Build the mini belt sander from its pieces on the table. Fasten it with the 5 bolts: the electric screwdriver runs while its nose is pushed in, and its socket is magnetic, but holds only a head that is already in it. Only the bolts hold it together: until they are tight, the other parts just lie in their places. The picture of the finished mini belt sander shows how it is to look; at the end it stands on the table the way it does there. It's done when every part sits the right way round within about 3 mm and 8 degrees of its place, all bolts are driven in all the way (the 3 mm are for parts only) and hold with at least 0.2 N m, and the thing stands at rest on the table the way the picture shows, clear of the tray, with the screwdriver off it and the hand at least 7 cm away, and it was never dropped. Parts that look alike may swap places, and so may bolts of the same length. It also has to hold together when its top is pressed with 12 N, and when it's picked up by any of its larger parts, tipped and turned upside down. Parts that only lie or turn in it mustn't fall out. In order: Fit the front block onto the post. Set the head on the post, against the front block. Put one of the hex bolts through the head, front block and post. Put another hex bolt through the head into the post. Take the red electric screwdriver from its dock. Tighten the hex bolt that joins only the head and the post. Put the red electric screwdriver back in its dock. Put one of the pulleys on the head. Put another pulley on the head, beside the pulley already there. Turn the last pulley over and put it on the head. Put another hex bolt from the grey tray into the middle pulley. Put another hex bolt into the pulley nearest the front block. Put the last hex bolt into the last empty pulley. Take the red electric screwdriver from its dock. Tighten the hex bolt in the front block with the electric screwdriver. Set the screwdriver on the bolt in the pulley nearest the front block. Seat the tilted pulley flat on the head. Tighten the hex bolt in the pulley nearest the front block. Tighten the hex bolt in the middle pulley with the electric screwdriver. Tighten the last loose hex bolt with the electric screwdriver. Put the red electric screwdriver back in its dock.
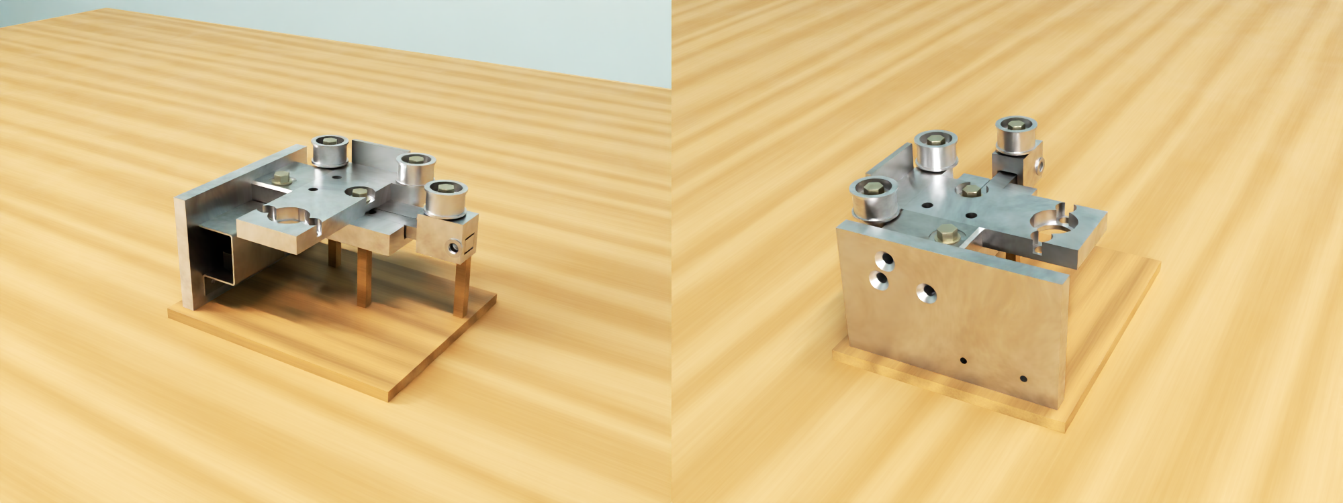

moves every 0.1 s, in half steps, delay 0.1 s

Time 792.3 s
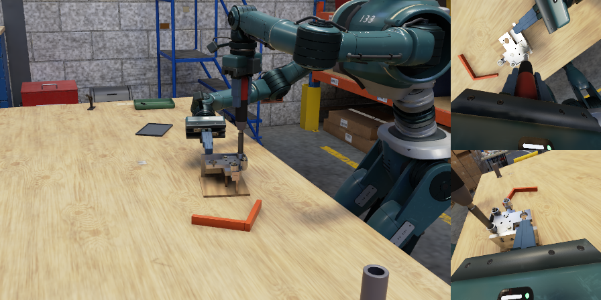C518 R493603574514536408401501486000e544577671 L513572573498600500562501579031e546527506

L500516500
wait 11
L500508500
L503500500
L504494502
L504494502
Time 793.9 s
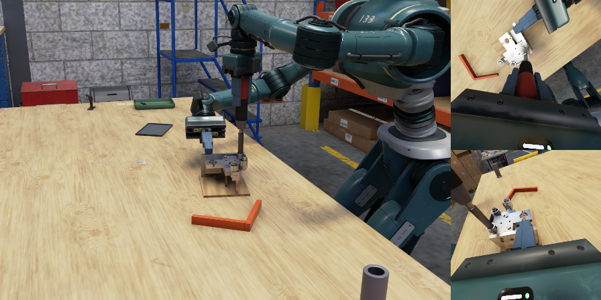C518 R492603574514536408401501485000e544577671 L513571573498600500562502579031e546526506

L502496503500500497500
L502492503
L504490502
L503488500
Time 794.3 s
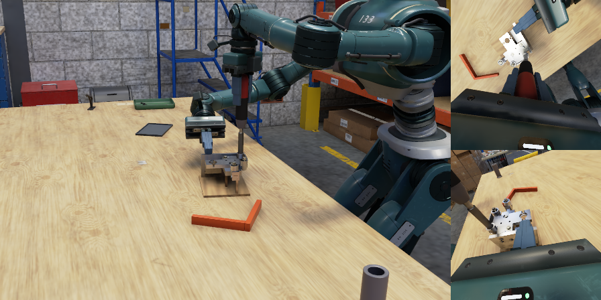C518 R492603574514536408401501485000e544577671 L513571573498600499562502579031e546526506

L503486500
L501484502
L498488501
hold
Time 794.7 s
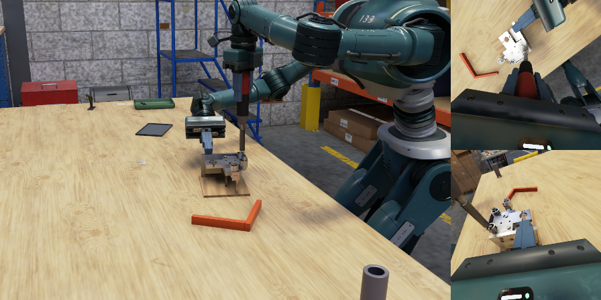C518 R492603574514536408401501486000e544577671 L513568573499600500562501579031e546525507

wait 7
L499498498
L500490497
L502480493
L503480470
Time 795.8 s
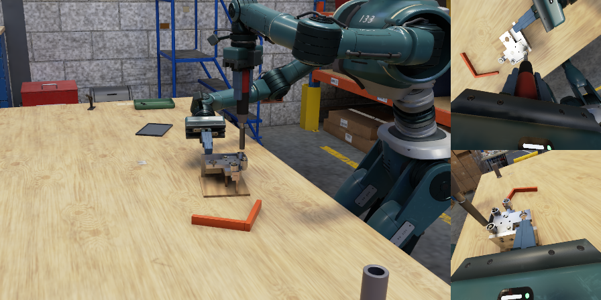C518 R492603574514536408401501485000e544577671 L513567573499600500562501579031e546525507

L504488445
L505496432
L505502439
L502508462
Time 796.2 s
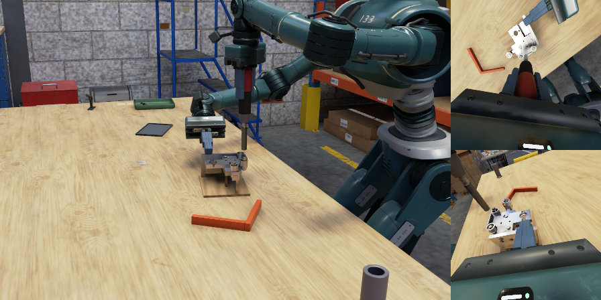C518 R492603574514536408401501485000e544577671 L515565561499600500562501579031e552525497

L500512483
L498510494
L499504498
hold
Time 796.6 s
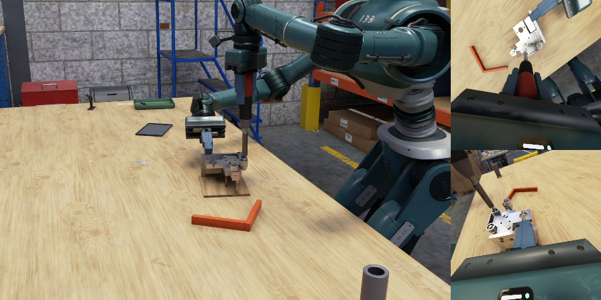C518 R492603574514536408401501486000e544577671 L514567558499600500562501579031e554526496

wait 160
L500500500
L500506500
L500512497
L499516498
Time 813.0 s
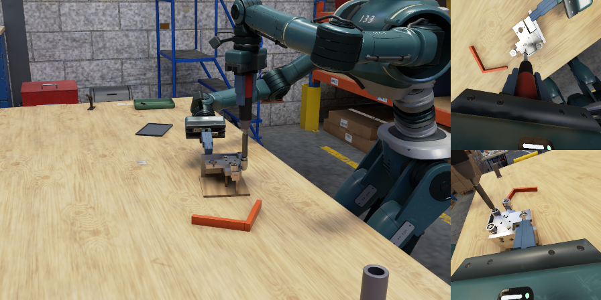C518 R492603574514536408401501486000e544577671 L515568558499600500562501579031e554526496

L500514500
hold
hold
L500506500
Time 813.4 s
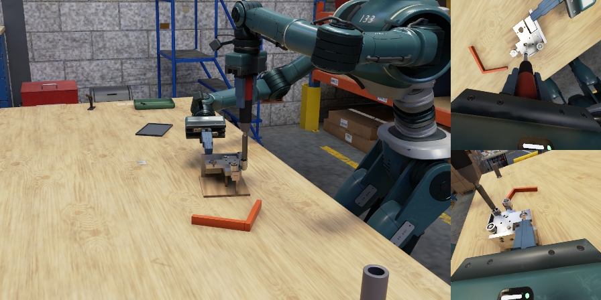C518 R492603574514536408401501486000e544577671 L515569558498600499562502579031e554527496

L500504500
hold
hold
hold
hold
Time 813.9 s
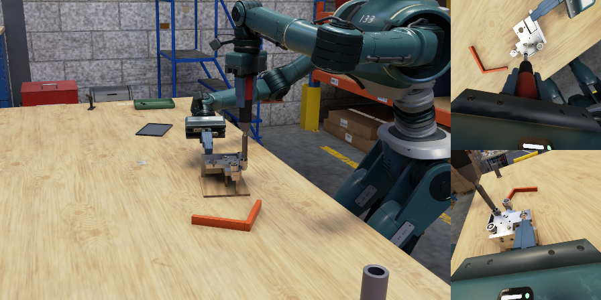C518 R492603574514536408401501486000e544577671 L515569558498600500562501579031e554527495

L502506499
hold
hold
hold
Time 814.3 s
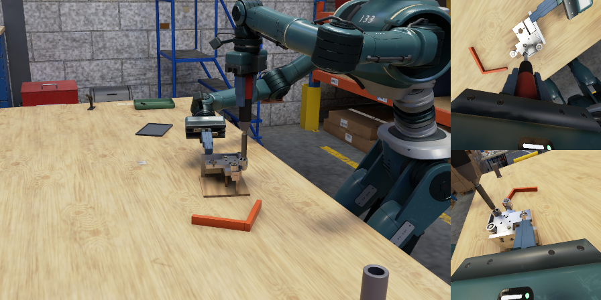C518 R492603574514536408401501486000e544577671 L514569559498600500562501579031e554526495

hold
hold
hold
hold
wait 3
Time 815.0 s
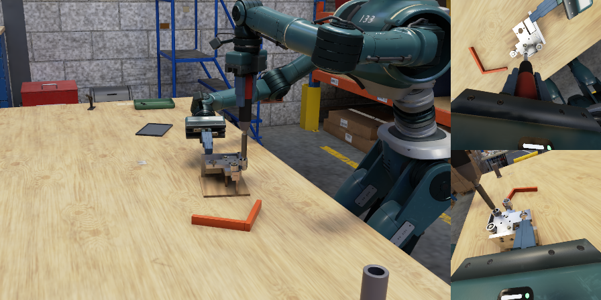C518 R492603574514536408401501486000e544577671 L514569559498600500562501579031e554526495

hold
hold
hold
hold
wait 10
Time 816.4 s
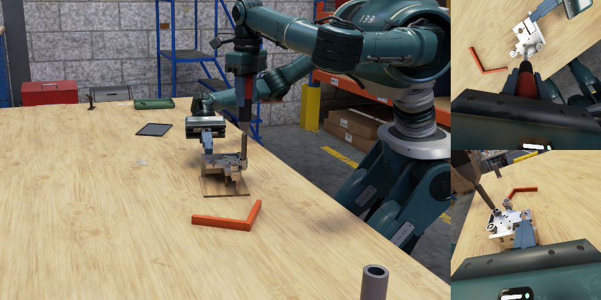C518 R492603574514536408401501486000e544577671 L514569559498600500562501579031e554526495

hold
hold
hold
hold
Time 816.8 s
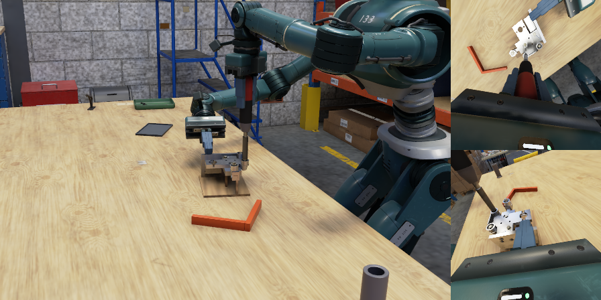C518 R492603574514536408401501485000e544577671 L515569558499600500562501579031e554527496

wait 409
L499498498
L497496500
L498494501
L498492501
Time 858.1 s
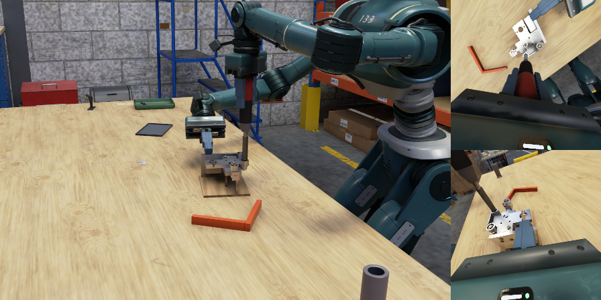C518 R492603574514536408401501485000e544577671 L514569558499600500562501579031e554527496

L498492501
L500492500
L500494500
L500494500
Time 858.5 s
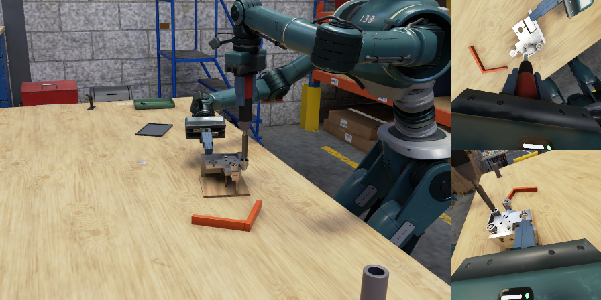C518 R492603574514536408401501485000e544577671 L514568558499600500562501579031e553526496

hold
hold
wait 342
L497500500
hold
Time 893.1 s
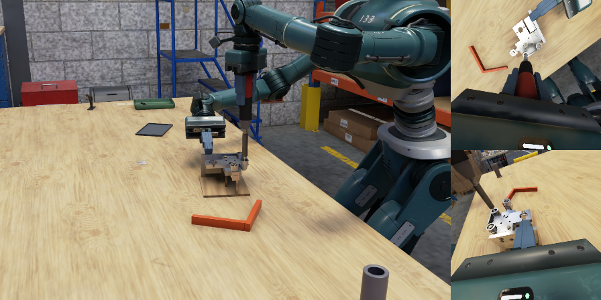C518 R492603574514536408401501485000e544577671 L515568558499600500562501579031e553526496

L499502498
L499502498
L499502498
L499502498
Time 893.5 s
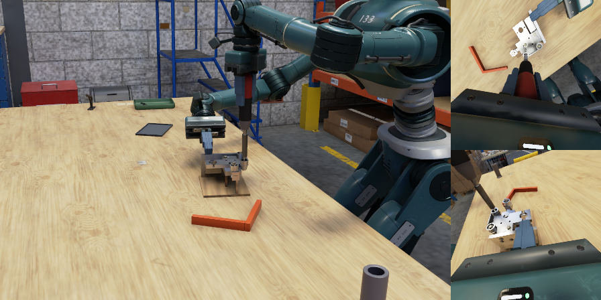C518 R492603574514536408401501485000e544577671 L514568558499600500562501579031e554526496

L499502498
L500502500
L500502500
L500504500
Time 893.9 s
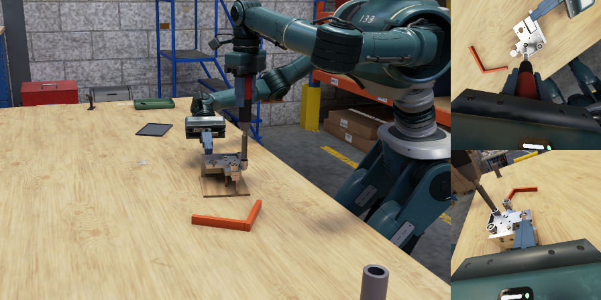C518 R492603574514536408401501485000e544577671 L514569558499600500562501579031e554527496

L500506500
hold
R500500500500500500500 L500498500
hold
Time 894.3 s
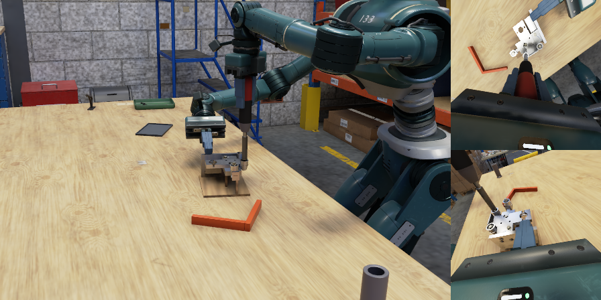C518 R492603574514536408401501486000e544577671 L514569558499600500562501579031e554527496

hold
hold
hold
hold
hold
L500500500
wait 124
L497500500
hold
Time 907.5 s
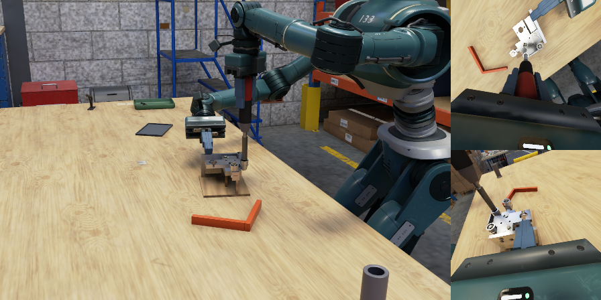C518 R492603574514536408401501485000e544577671 L514569558499600500562501579031e554527496

hold
L498500501
L497500500
hold
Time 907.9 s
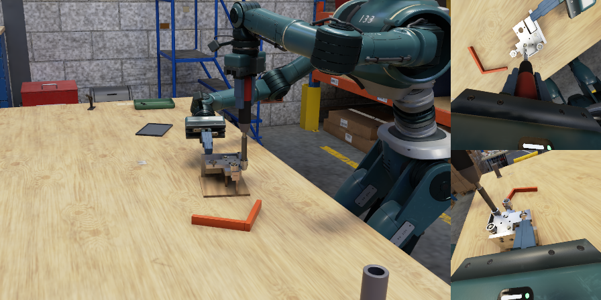C518 R492603574514536408401501485000e544577671 L514570558499600500562500579031e554527496

L497500500
L497502500500500503500
hold
hold
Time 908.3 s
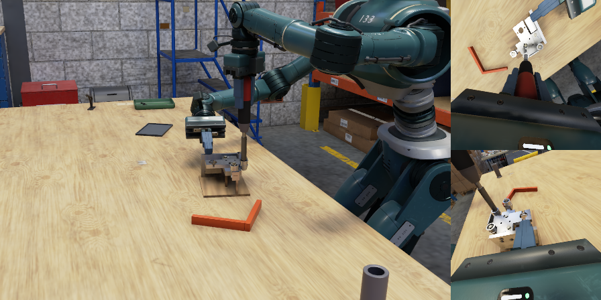C518 R492603574514536408401501485000e544577671 L514570558499600500562500579031e553527496

hold
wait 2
Le498520501
hold
hold
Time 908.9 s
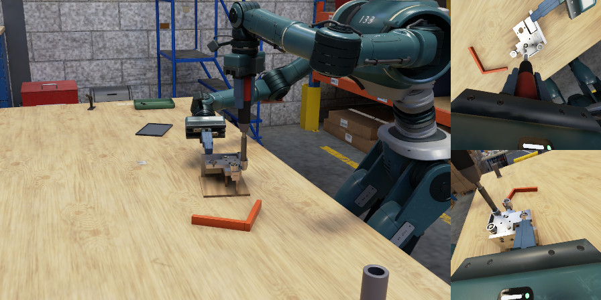C518 R492603574514536408401501485000e544577671 L514570558499600500562500579031e553528496

hold
hold
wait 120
L500500500
hold
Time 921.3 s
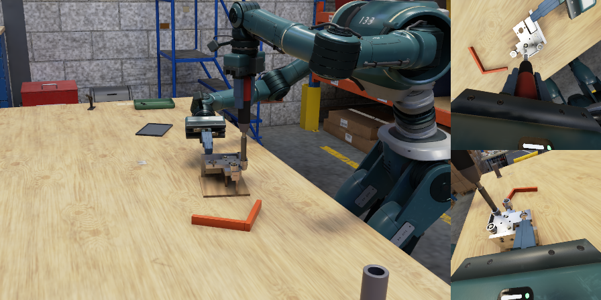C518 R492603574514536408401501485000e544578671 L514570558499600500562500579031e553529496

hold
L500500500
L502500499
hold
hold
